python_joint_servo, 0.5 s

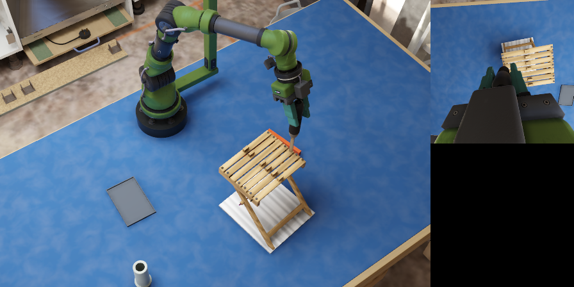R joints 0 14 28 71 -41 88 -7, 458 161 369, 39 5 -92, 15 -99 1, 33. Camera 1139 -574 1605, -48 33 -81, 57 82 0
arm.servo_j([-0.005, 0.249, 0.492, 1.247, -0.710, 1.544, -0.114])
arm.gripper.move(0.033)

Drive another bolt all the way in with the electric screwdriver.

arm.servo_j([0.201, 0.204, 0.487, 1.317, -0.373, 1.449, -0.271])
arm.gripper.move(0.000)
